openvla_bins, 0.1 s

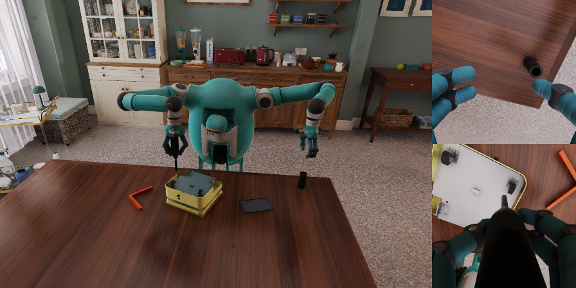R -187 37 1326, -3 88 47, -100 -3 -1, 21, tips 0 -19 146, 12 22 146, -12 16 146. L 430 42 1358, -5 89 45, -11 -45 88, 60, tips 0 39 138, 12 -38 138, -12 -38 138. Base. Camera 922, 1 -89 -46

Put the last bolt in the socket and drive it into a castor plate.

120 137 130 128 128 128 13 128 128 128 128 128 128 128 128 128 128 127 127 128 128 128 121 128 128 128 128 128 128 128 128 128 128 128 128
